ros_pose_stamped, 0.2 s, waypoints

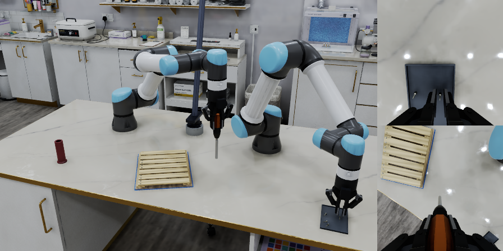R 478 267 294, 1 2 -100, -62 78 1, 30. L 546 775 38, 1 0 -100, 1 100 0, 12. Camera 1807 642 905, -85 -32 -41, -34 94 -2
right_pose: {position: {x: 0.4776, y: 0.2672, z: 0.2944}, orientation: {x: -0.328, y: 0.945, z: 0.006, w: 0.009}}
right_gripper: {position: 0.0301}
left_pose: {position: {x: 0.5463, y: 0.7750, z: 0.0380}, orientation: {x: 0.007, y: 1.000, z: 0.000, w: 0.003}}
left_gripper: {position: 0.0124}

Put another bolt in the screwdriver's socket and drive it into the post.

right_pose: {position: {x: 0.4776, y: 0.2672, z: 0.2952}, orientation: {x: -0.328, y: 0.945, z: 0.006, w: 0.010}}
right_gripper: {position: 0.0213}
left_pose: {position: {x: 0.5533, y: 0.7739, z: 0.0470}, orientation: {x: 0.007, y: 1.000, z: -0.001, w: 0.003}}
left_gripper: {position: 0.0093}
